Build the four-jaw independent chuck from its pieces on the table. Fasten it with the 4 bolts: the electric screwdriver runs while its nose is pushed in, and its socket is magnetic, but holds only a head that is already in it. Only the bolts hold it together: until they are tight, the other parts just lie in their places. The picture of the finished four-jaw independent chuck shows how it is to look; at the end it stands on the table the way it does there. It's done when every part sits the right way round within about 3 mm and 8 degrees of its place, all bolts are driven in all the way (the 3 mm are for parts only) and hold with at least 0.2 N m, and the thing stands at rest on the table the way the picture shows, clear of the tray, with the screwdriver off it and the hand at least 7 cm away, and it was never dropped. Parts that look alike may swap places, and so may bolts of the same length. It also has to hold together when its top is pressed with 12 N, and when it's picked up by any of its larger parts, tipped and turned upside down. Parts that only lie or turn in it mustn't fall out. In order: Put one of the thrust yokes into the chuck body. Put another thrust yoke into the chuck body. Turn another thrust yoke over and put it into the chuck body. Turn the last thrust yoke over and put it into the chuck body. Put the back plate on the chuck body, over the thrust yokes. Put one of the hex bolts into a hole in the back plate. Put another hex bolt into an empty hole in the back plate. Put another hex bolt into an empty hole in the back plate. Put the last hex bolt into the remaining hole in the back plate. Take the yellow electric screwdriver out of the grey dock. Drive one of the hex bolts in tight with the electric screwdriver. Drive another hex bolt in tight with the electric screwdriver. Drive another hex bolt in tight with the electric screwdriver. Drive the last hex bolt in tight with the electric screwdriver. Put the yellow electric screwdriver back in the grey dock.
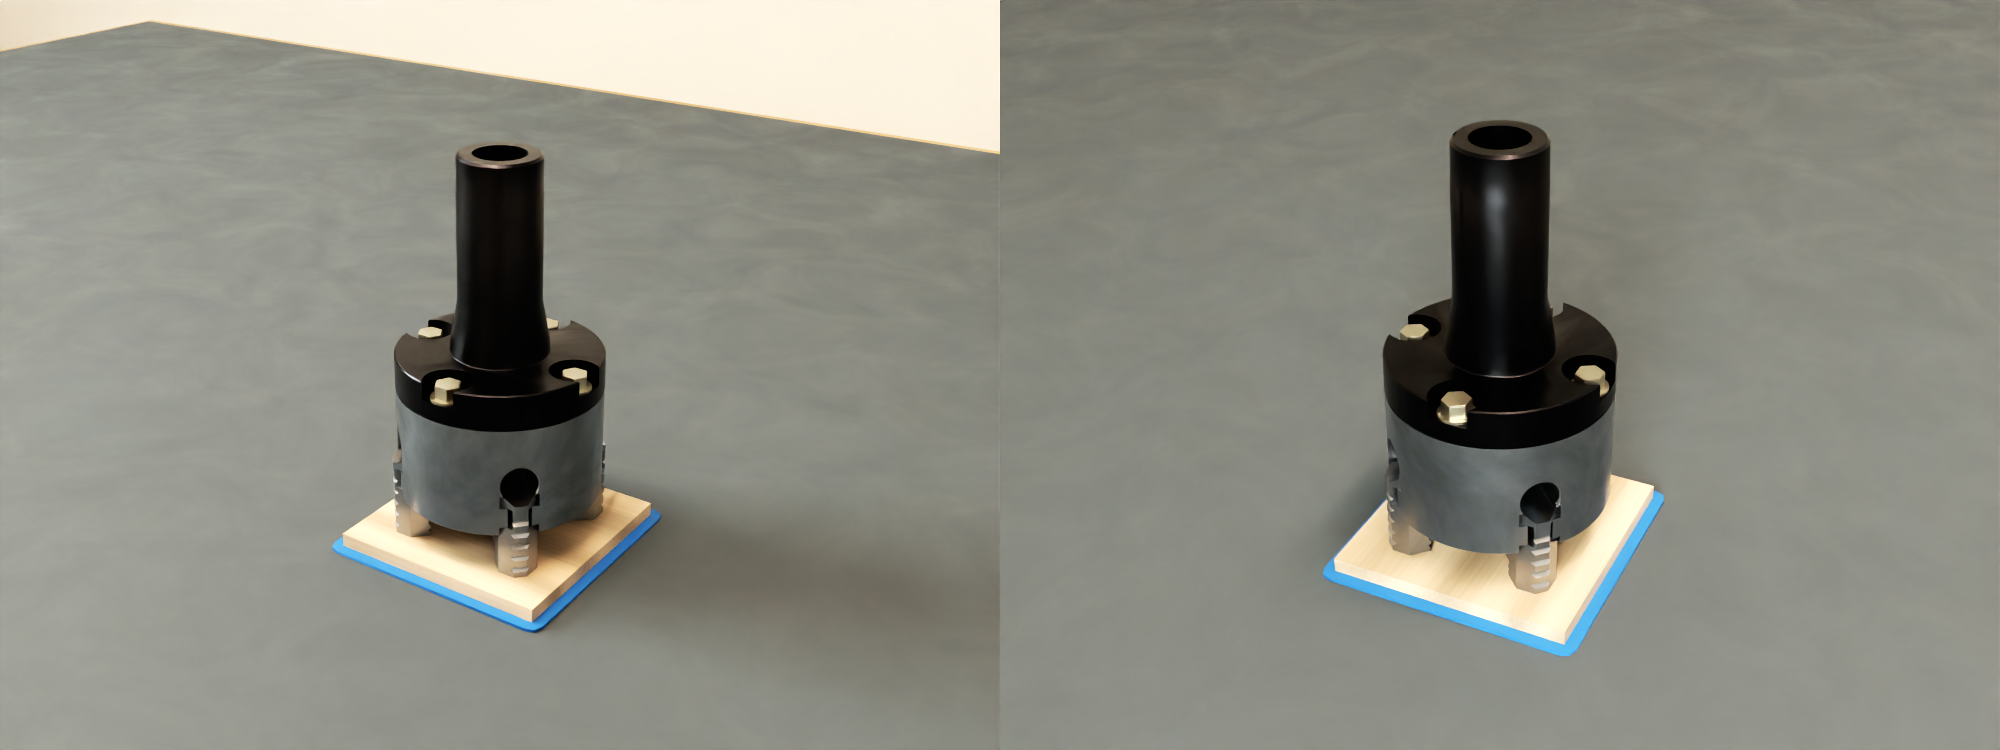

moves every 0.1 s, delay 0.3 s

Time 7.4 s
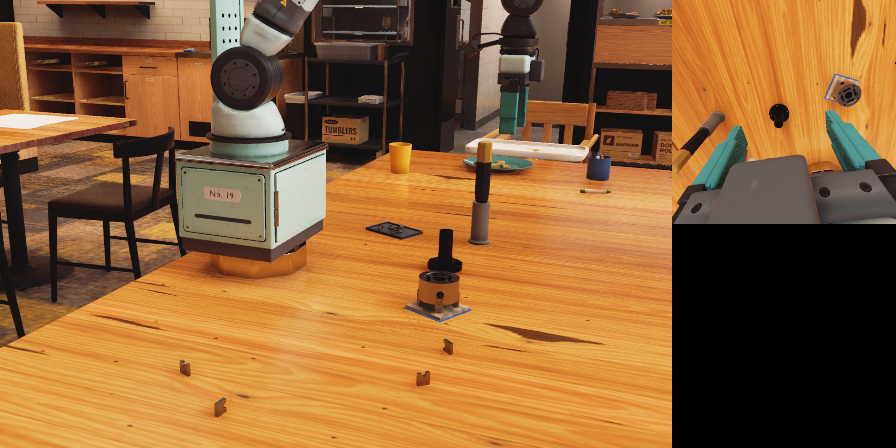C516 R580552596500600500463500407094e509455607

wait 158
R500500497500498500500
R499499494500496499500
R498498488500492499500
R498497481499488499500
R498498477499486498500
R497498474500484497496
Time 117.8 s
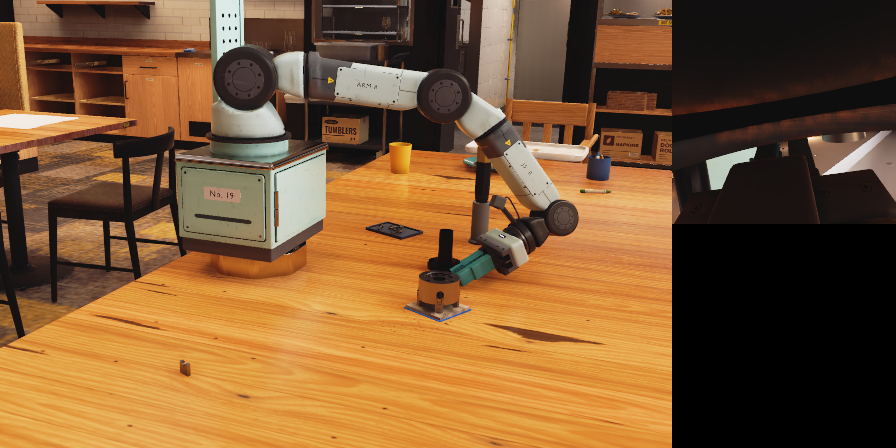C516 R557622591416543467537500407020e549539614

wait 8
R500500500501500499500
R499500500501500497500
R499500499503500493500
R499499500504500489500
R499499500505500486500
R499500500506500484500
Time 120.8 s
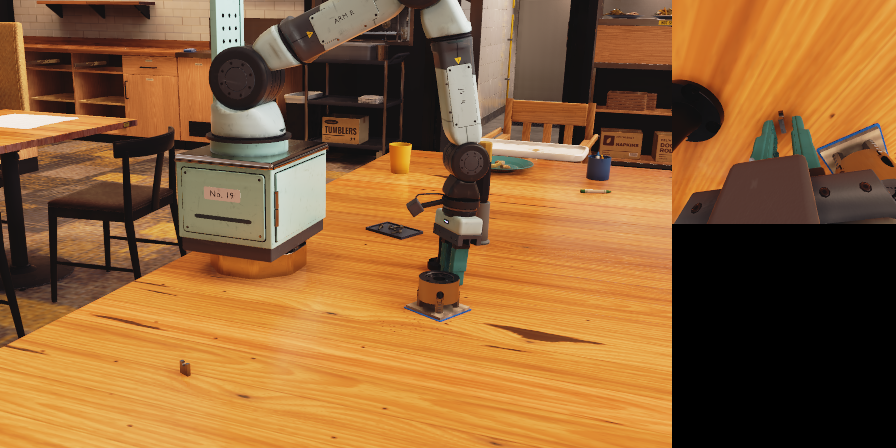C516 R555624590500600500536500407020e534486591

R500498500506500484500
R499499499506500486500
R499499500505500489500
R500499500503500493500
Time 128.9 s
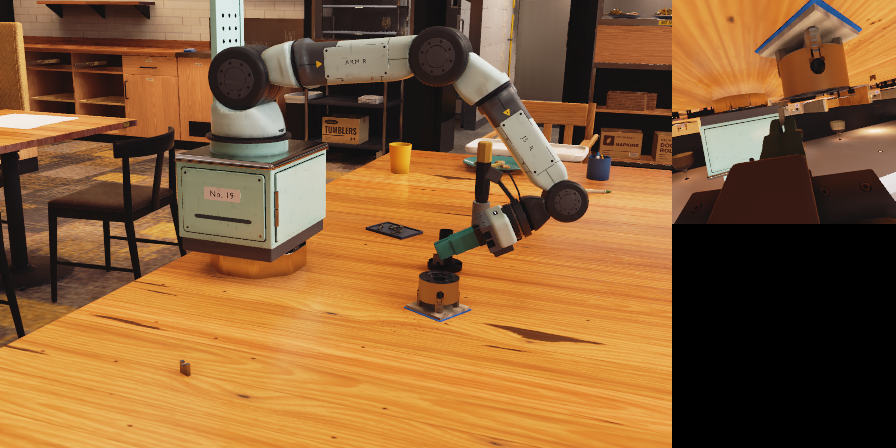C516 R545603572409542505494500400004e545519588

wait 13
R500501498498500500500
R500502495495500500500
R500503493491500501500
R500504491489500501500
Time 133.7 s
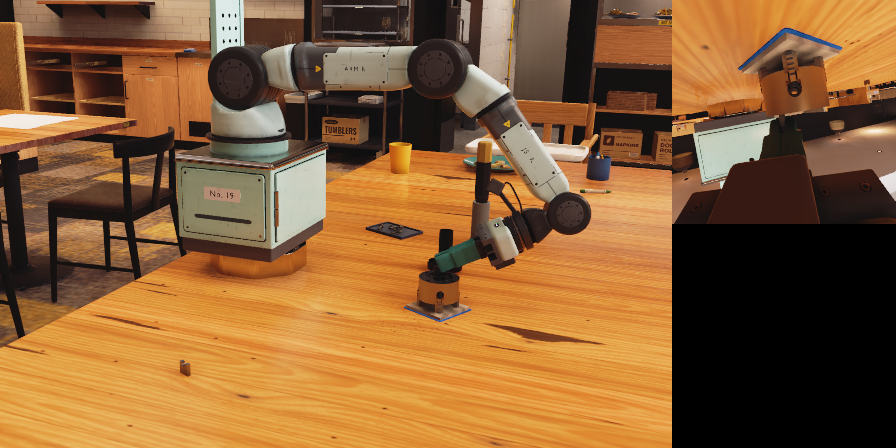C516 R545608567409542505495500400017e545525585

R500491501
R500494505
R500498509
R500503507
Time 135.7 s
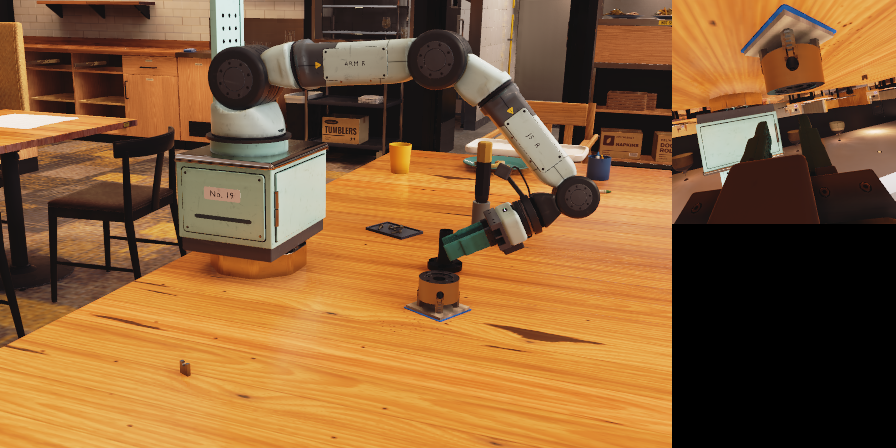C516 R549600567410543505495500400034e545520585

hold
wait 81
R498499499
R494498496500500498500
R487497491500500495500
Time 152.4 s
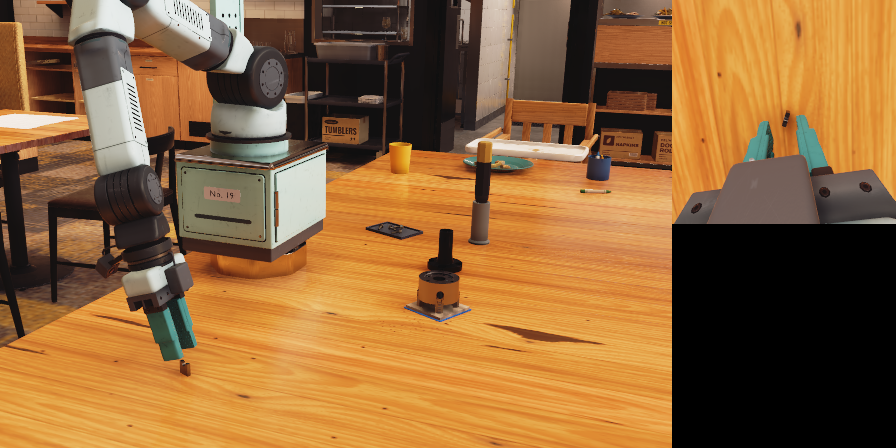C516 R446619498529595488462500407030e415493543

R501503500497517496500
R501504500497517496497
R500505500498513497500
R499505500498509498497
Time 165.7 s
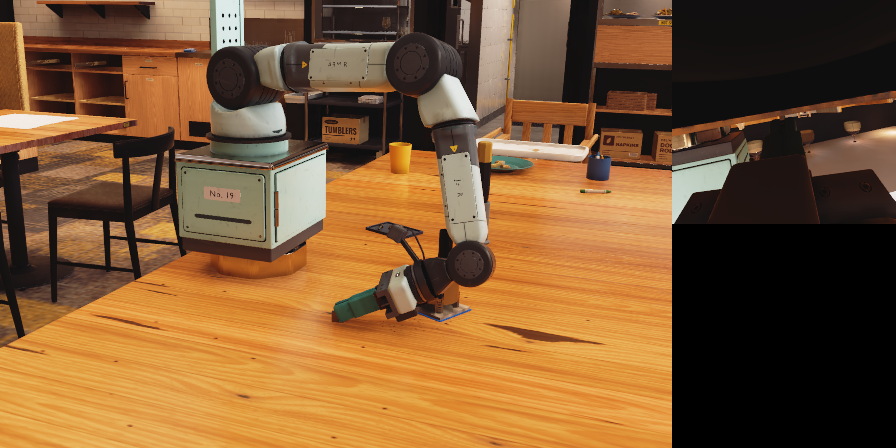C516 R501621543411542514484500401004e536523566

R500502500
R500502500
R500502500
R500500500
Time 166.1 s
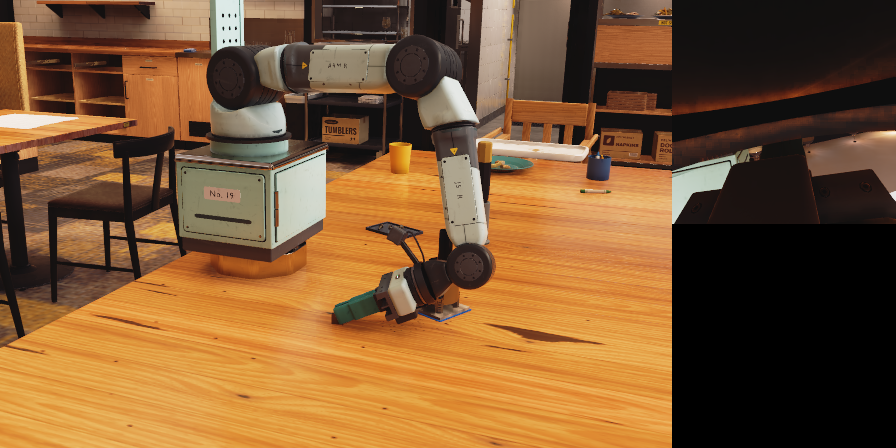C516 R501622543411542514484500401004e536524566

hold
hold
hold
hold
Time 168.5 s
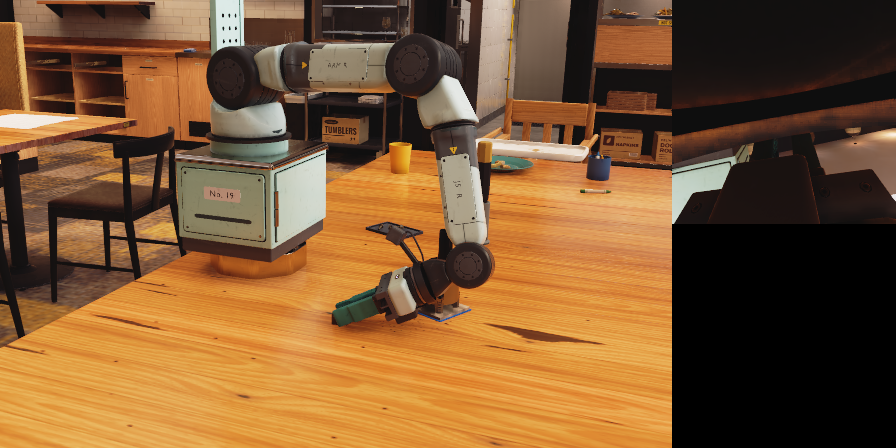C516 R501622543412545514484500401020e535521565

R499500499497500483500
R499501499497500483500
R499501500497500483500
R499501500497501483500
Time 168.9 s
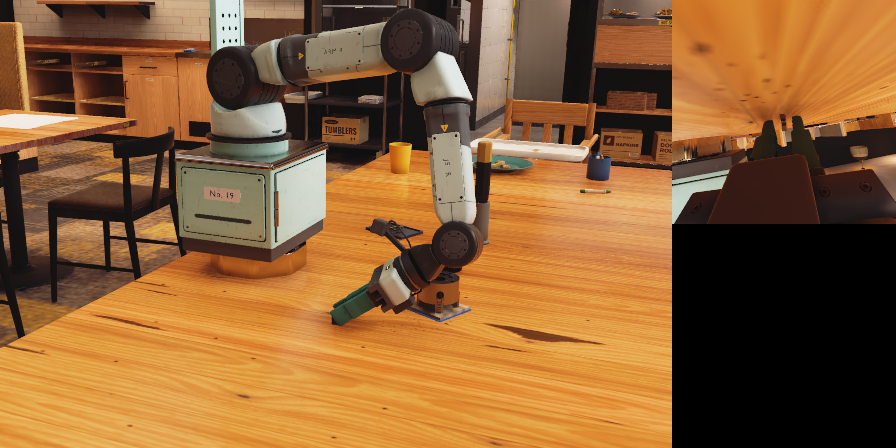C516 R501622544423563512485500401020e531508564

R500501500498500483500
R499501500498500483500
R499501500497500483500
R499501500497500483500
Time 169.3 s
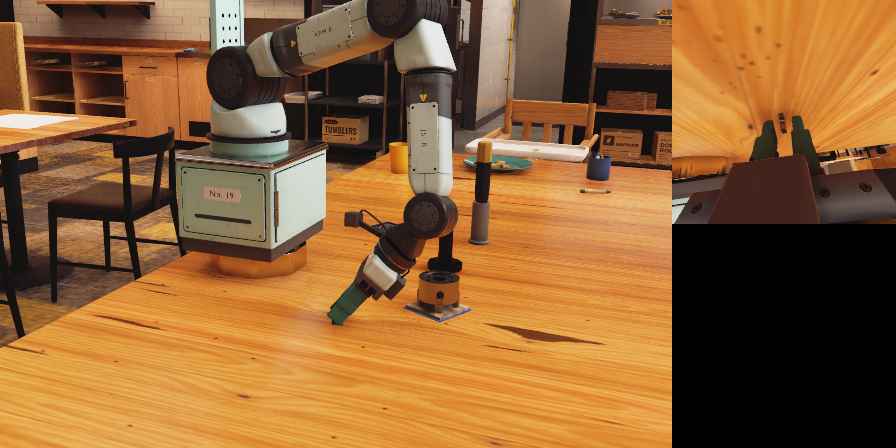C516 R500623543442581509484500401020e525496561

R499501501497500483500
R498501500497500483500
R498501500497500483500
R498501500497500483500
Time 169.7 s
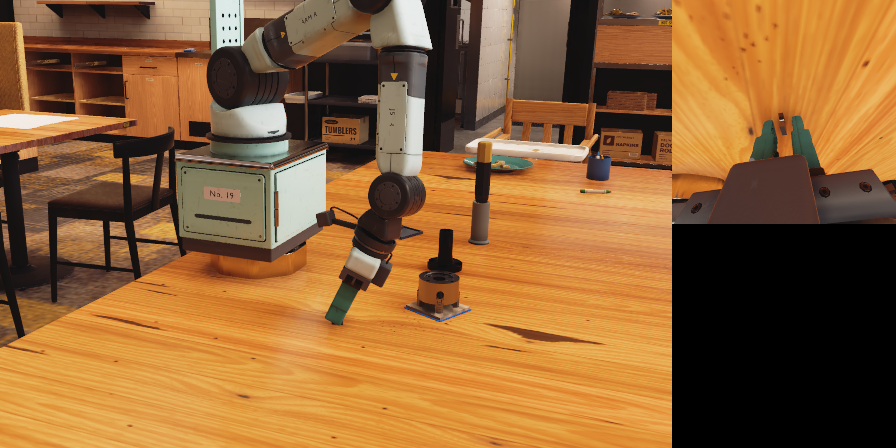C516 R500623544465593506484500401020e516488557

R499501501498500483500
R499500500498500483500
R499500500497500483500
R498501501497500483500
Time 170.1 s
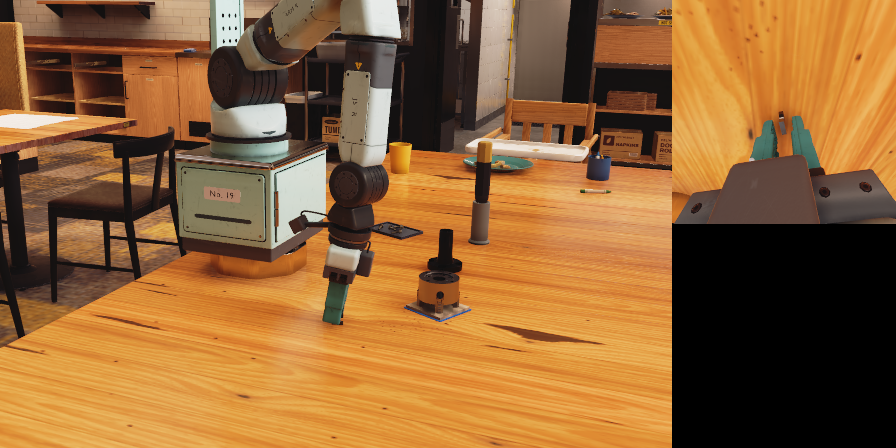C516 R499624544489599501484500401020e504484550

R499500501497500483500
R499499500497500483500
R499499500498500484500
R499499500498500485500
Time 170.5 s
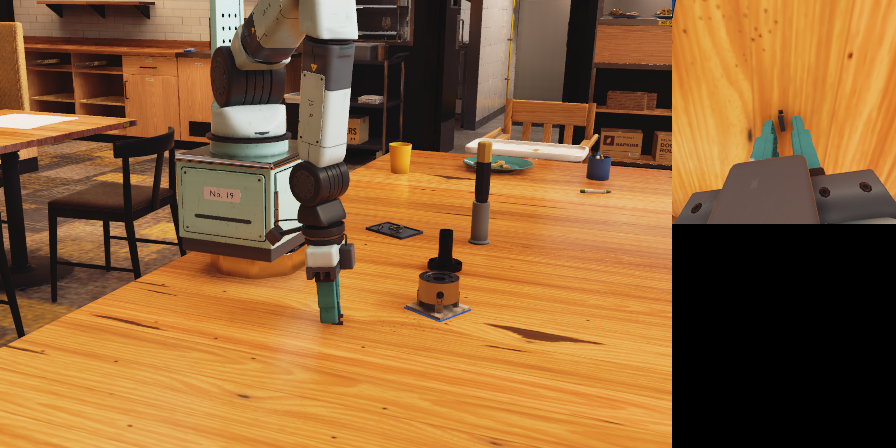C516 R499624544515599497484500401020e488485541

R499499500498500489500
R499499500499500493500
R499500501500500496500
R500500500
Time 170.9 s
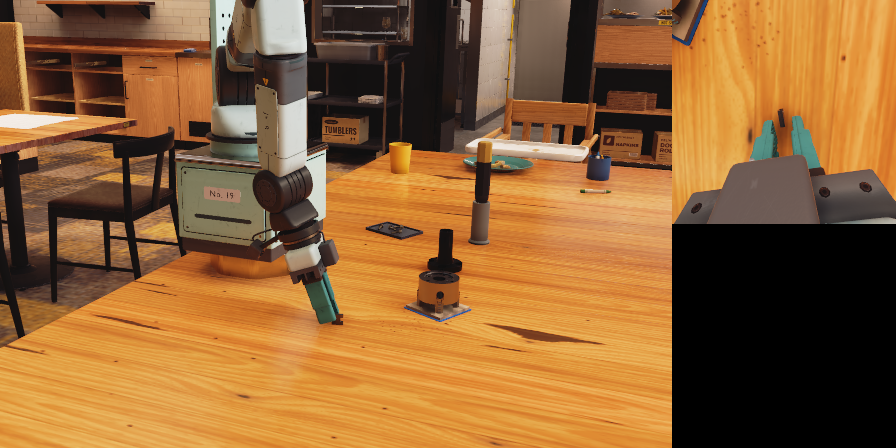C516 R498623544537593494484500401020e473489534

hold
hold
hold
hold
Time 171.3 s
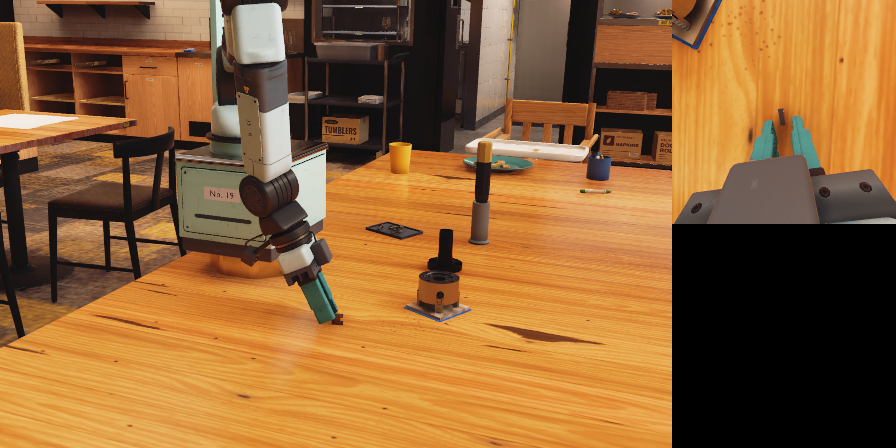C516 R498623544542591493484500401020e470490533

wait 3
R499501500
R499502501
R500503501
R500503500
hold
R500501500
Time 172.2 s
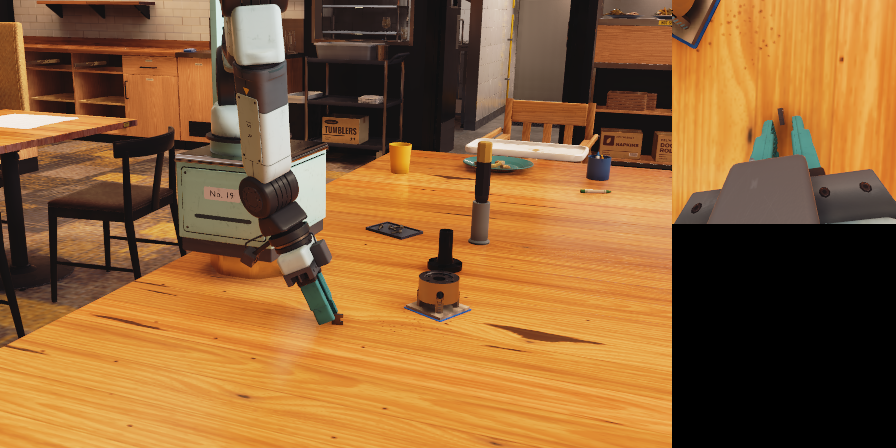C516 R498624544542591493484500401020e470491532

R500502500
R500502500
R500500500
hold
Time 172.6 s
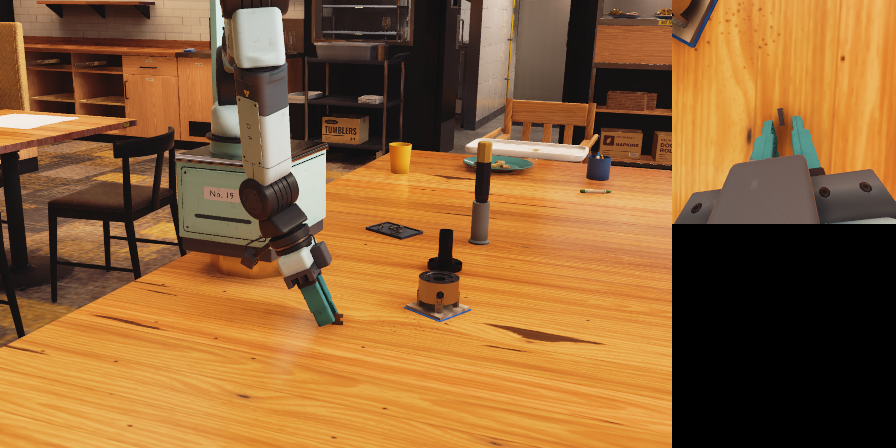C516 R498625544542591493484500401020e470491532

hold
hold
hold
hold
hold
hold
R500500500500500500480
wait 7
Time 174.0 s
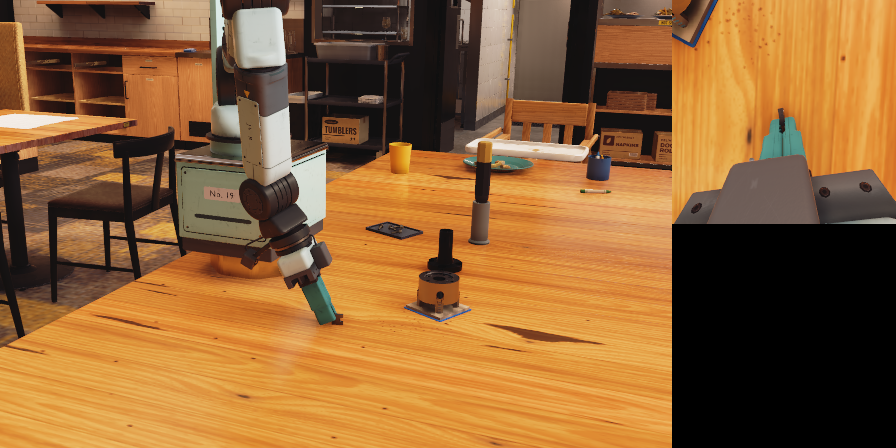C516 R498625544542591493484500401004e470491532

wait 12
R500499500
R500497500
R501492500500500501500
R503485500500500503500
R507479500501500507500
R512475500502499512500
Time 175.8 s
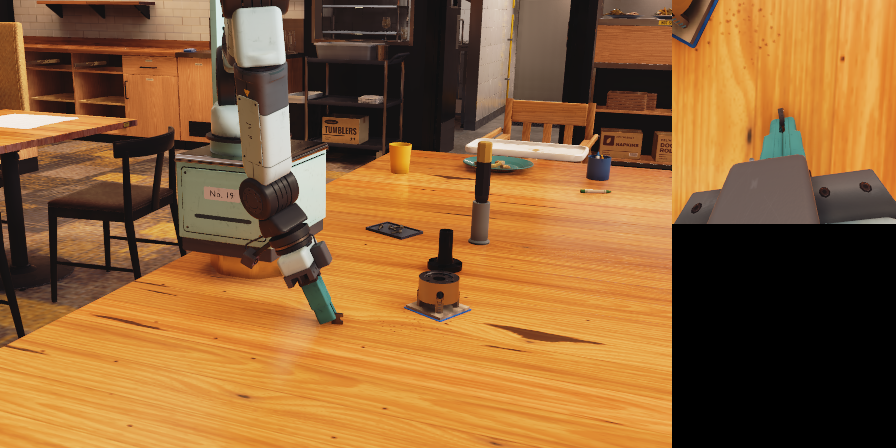C516 R498624544542591493484500401004e470489533

R515474500503499515500
R516474500503499517500
R518476500503499518500
R519479500503499518500
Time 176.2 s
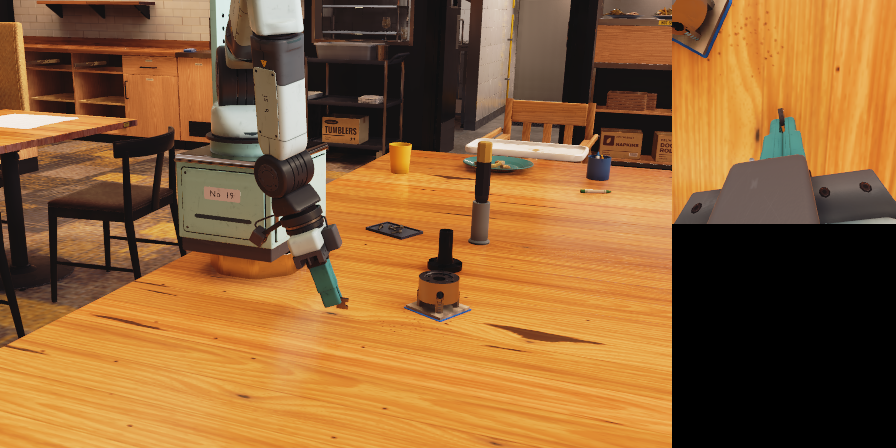C516 R502614544529595495485500401004e480475545

R518482501503499518500
R518485502502498518500
R518487502502498518500
R518489503502499518500
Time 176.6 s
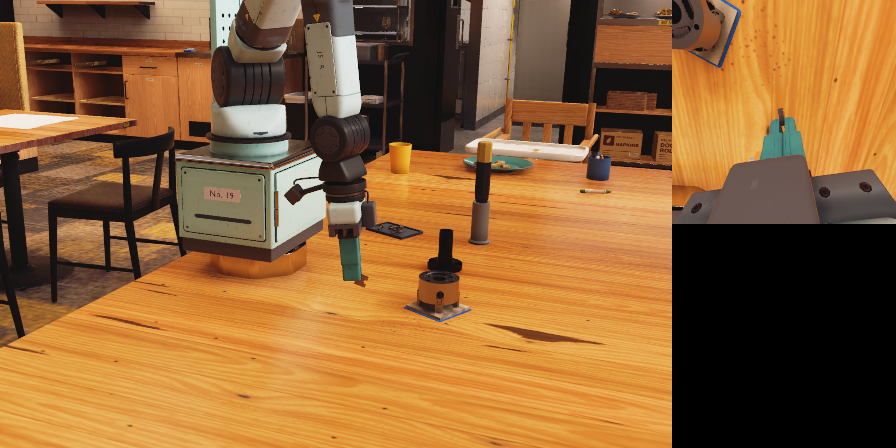C516 R510604544503600500486500401004e492466559

R519490504502499518500
R518491505502499518500
R518493505503499518500
R518495505502499518500
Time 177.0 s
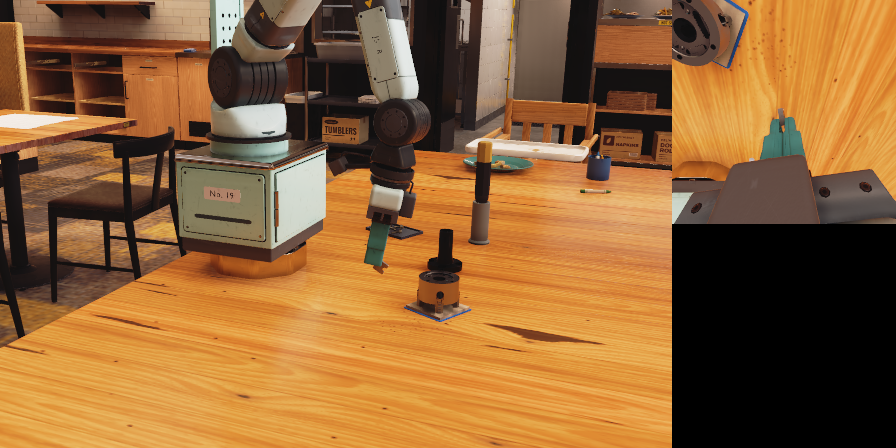C516 R518598545476597502489500401004e505469566

R519496506502498519500
R518497507502498518500
R518499507502499518500
R518501507502499518500
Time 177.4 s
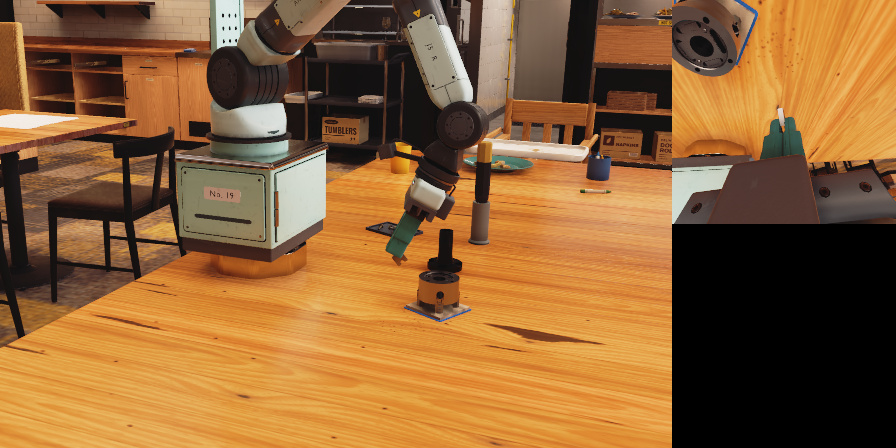C516 R526595548451587505490500400004e518478569

R519503507501499518500
R519506508501499518500
R517509508502499518500
R516512508502499517500
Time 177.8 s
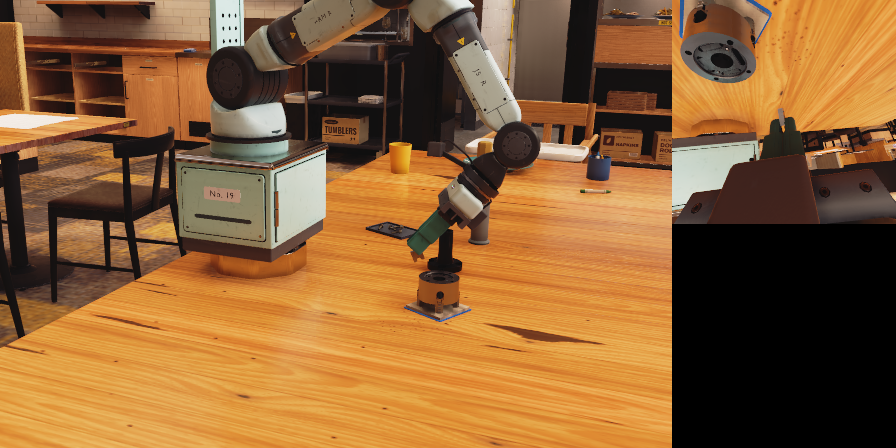C516 R534595551429570506492500400004e531494572

R514513507501499514500
R510513506500499510500
R505511504500499506500
R502508501
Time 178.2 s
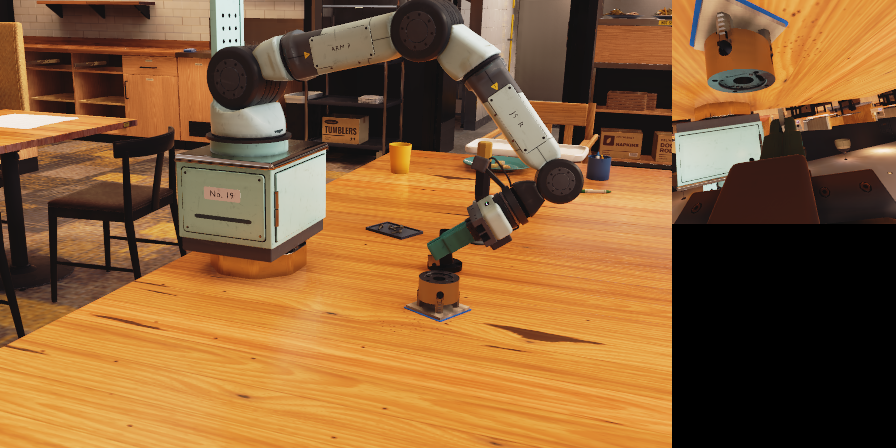C516 R542599555413549506494500400004e540516575

R501505500
R500502500
hold
hold
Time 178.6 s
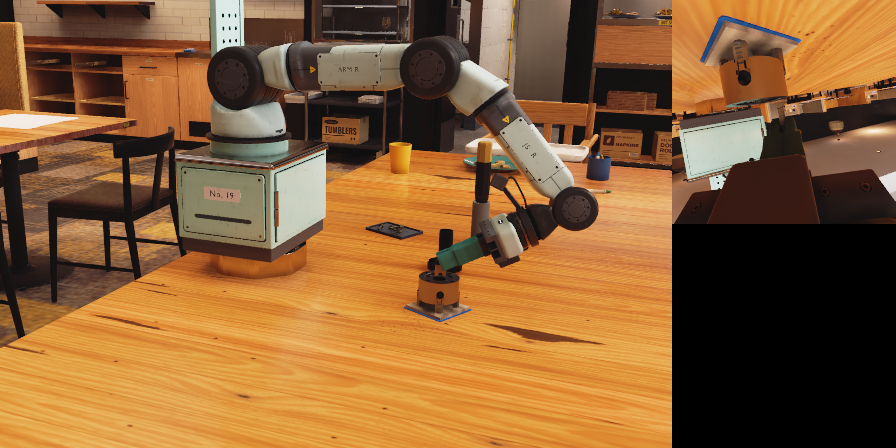C516 R544603556410542505495500400004e541524577

hold
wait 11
R500501500501500500500
R500502500504500500500
R500503501507500500500
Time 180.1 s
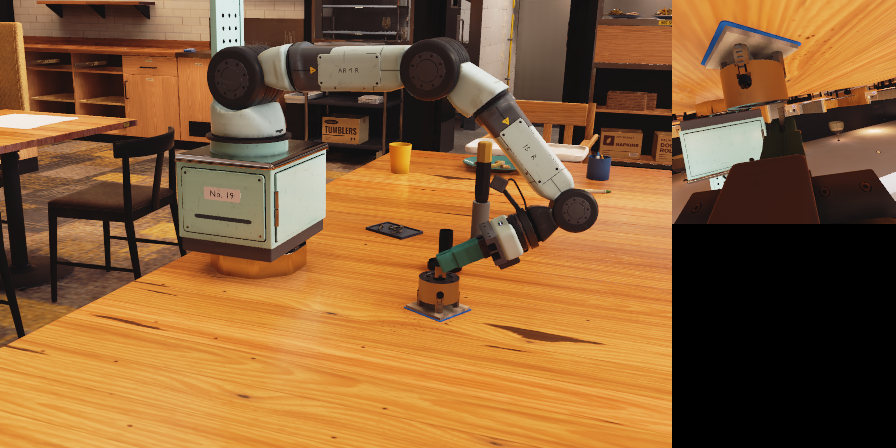C516 R544603556410543505495500400004e541524577

R500504502510500499500
R500505502511500499500
R500504501509500500500
R500503501506500500500
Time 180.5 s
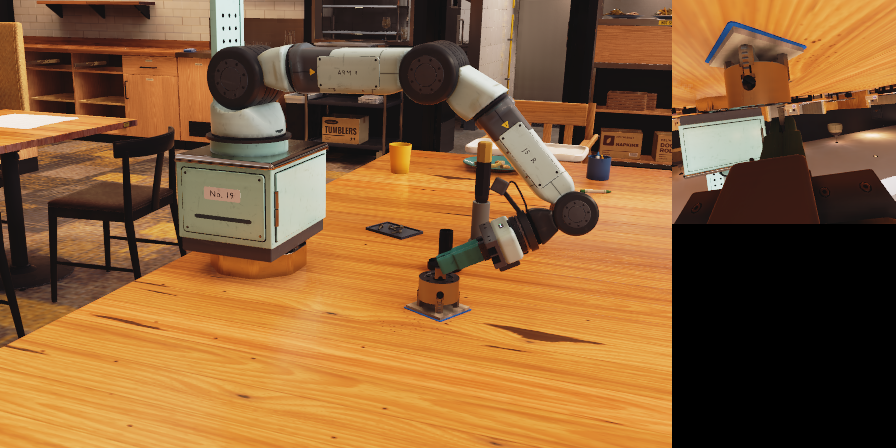C516 R544605556410542509495510401004e541526575

hold
R500502500
R500502499
R500502499
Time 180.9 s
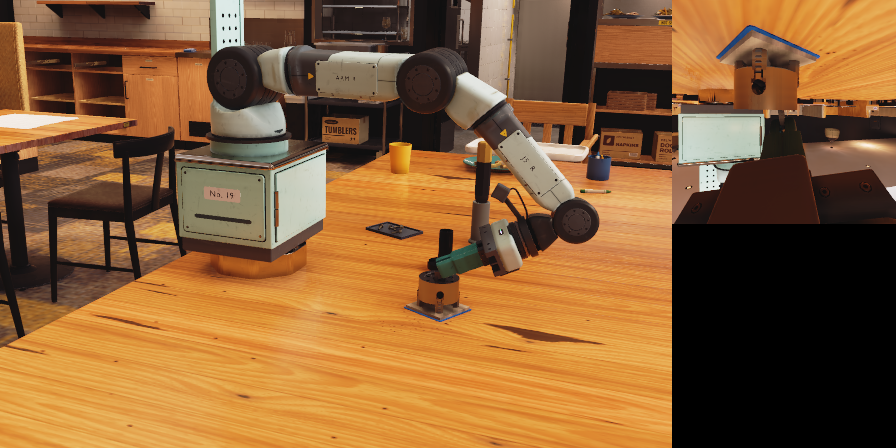C516 R544606557410542513495519402004e540528573

hold
R500502499
hold
R500502498
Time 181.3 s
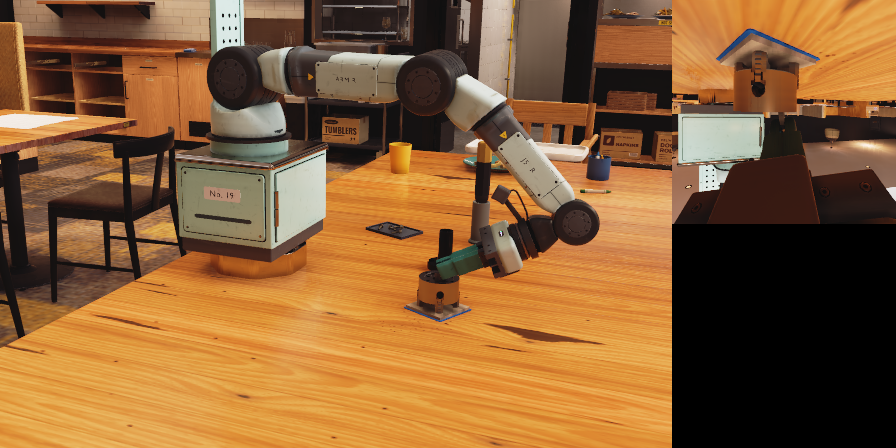C516 R544606557410541513495519402004e540529573

hold
R500500499498500500500
R500500501493500500500
R500500502488500501500
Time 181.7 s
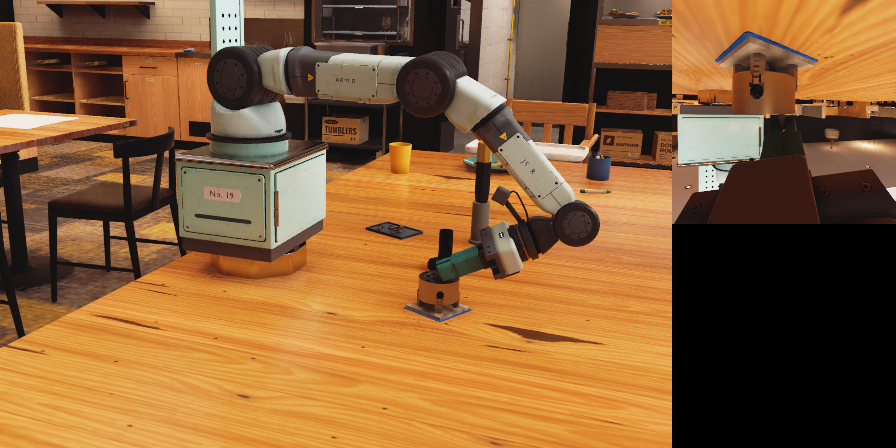C516 R544607556410541513495519402004e540530573

R500500503487500501500
R500500503489500500500
hold
hold
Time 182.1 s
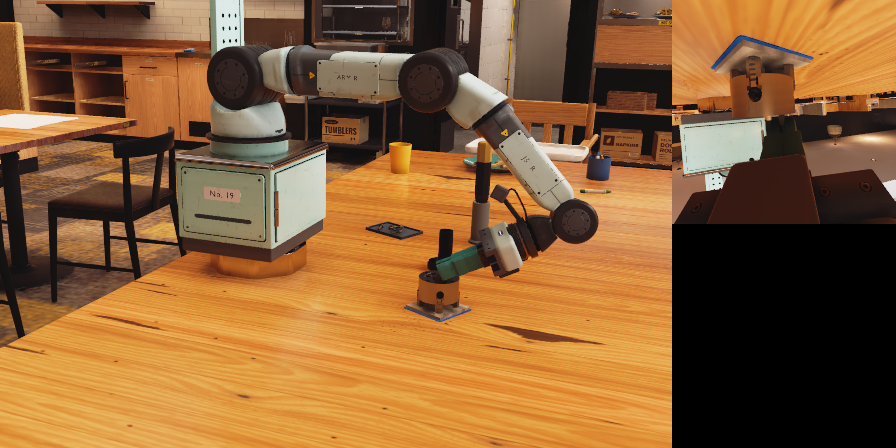C516 R544607557410542507495505400004e541527576

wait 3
R500501500
R500502500
R500503501500500501514
R500502501500500501513
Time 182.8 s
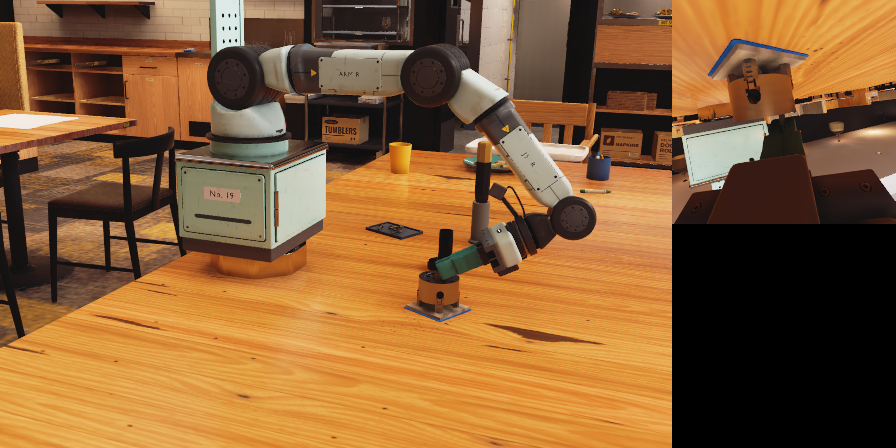C516 R544607557410543505495500400004e542526577

R500501500500500500500
R500500500
R500497500
R500493500
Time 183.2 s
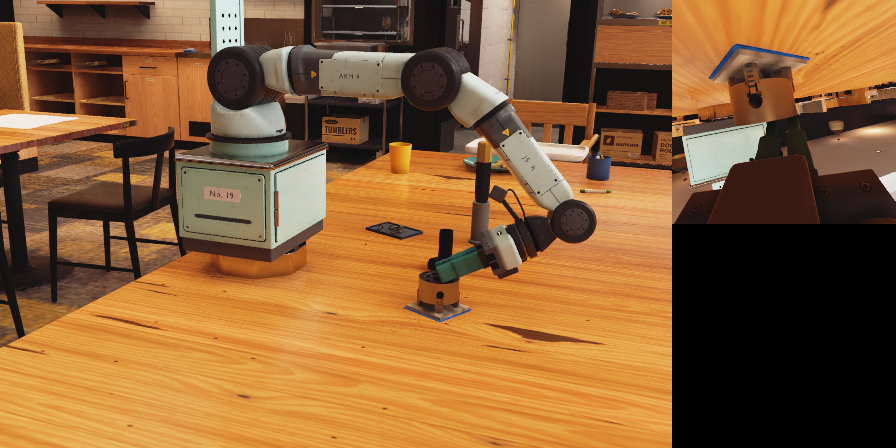C516 R544608558409542505495500400017e542528577

R500492497
R499495492
R500500491
R500504495
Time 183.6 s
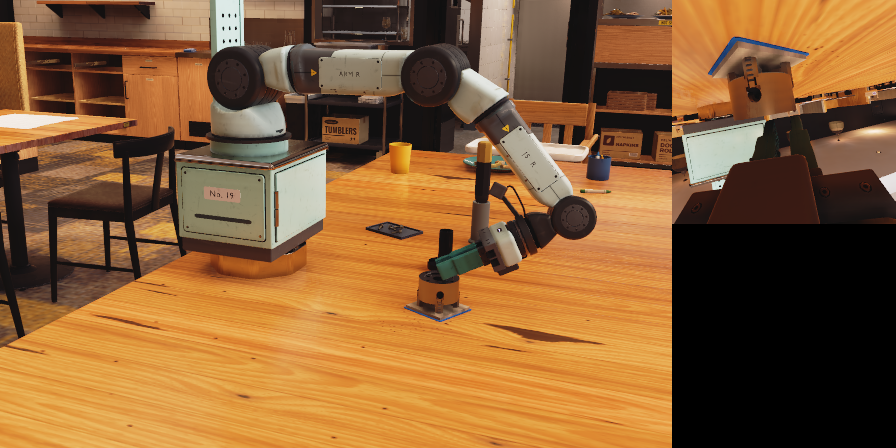C516 R544606557410542505495500400017e542526577

R500507499
R500508500
R500506500
hold
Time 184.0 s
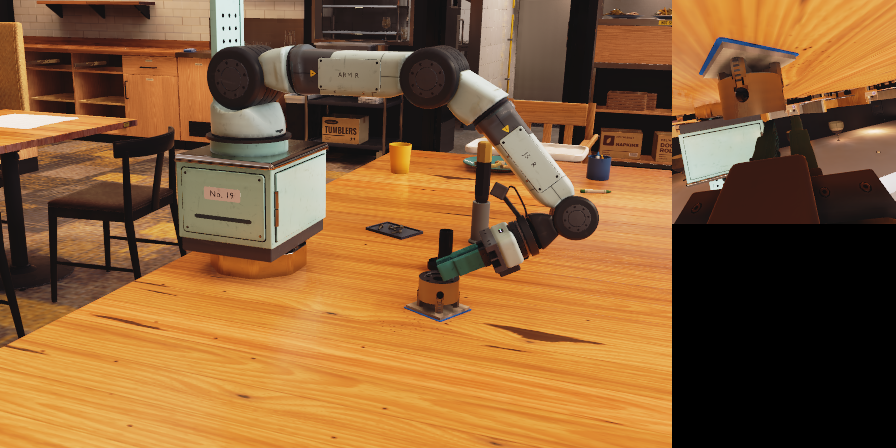C516 R544607555410542505495500400017e542528576

hold
R500498500
R501494501500500500506
R503489502
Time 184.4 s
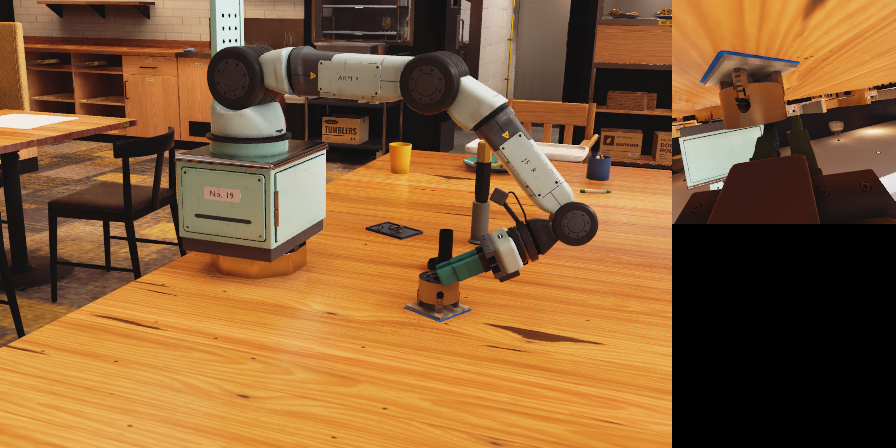C516 R544608555410542505495500400017e542529576

R506486504500500500514
R508484505
R508485505500500500503
R506489504
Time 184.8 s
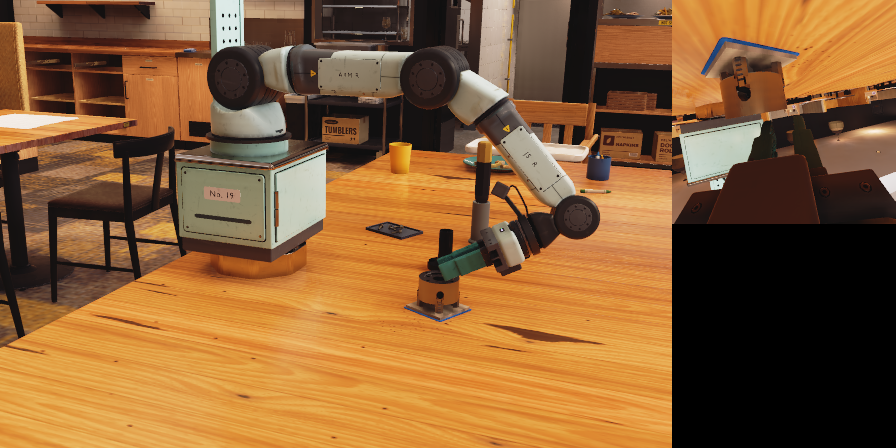C516 R546604556410542505495500400031e542526577

R503494502
hold
hold
R500500500
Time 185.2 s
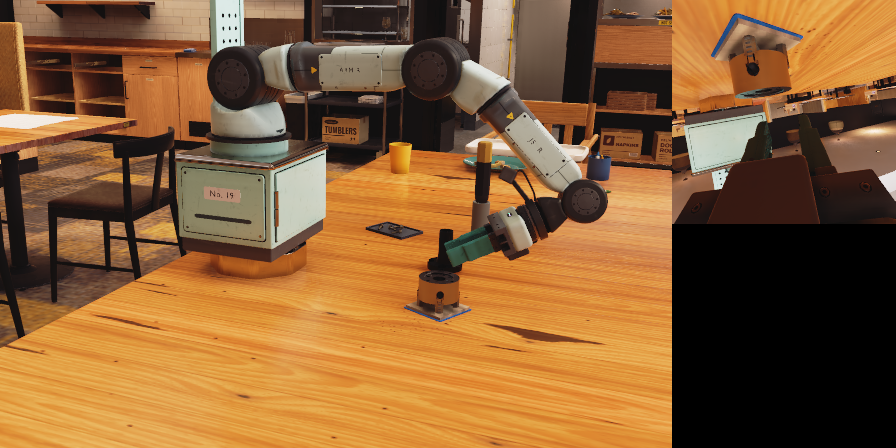C516 R548599557410543505495500400034e542523578

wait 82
R500499502500500499500
R501497506500500497500
R502494512500500494500
R502492518499500490500
R503489524499500486503
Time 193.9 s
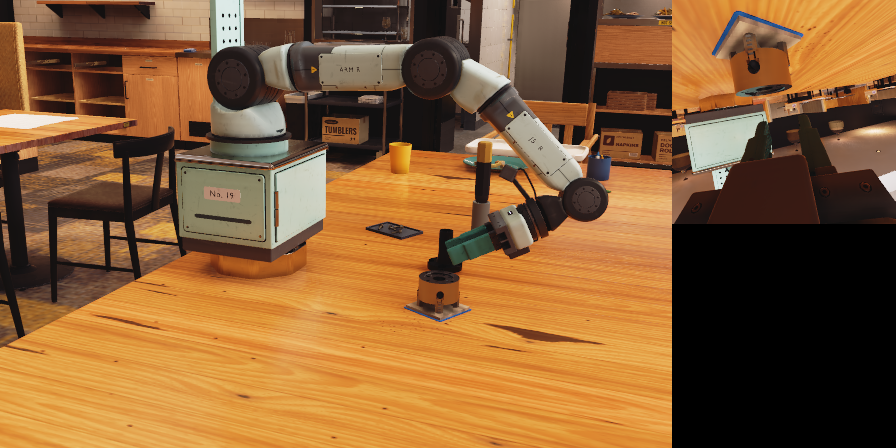C516 R548599558410543505495500400034e542521579

R504488529499500483500
R504490531499500482509
R505493532499500482500
R505494533499500481506
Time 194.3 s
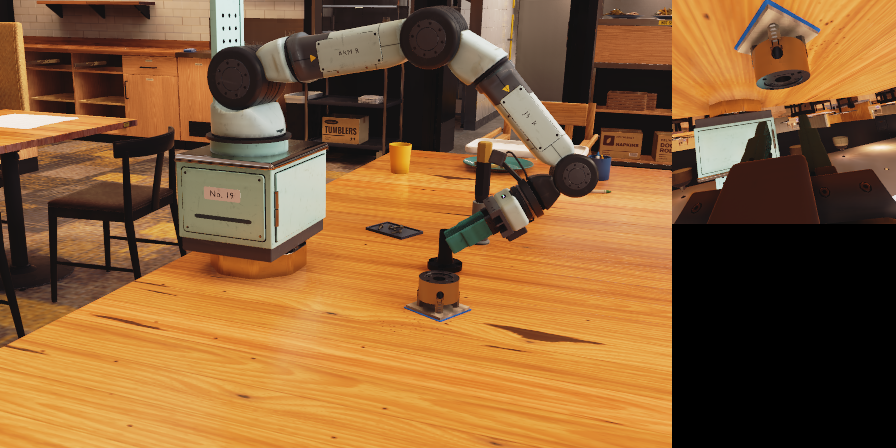C516 R549595567419558504495500400037e539502583

R505496532499500482500e482463510
R505497532499500482507
R504500531500500482500
R504501533500500481506
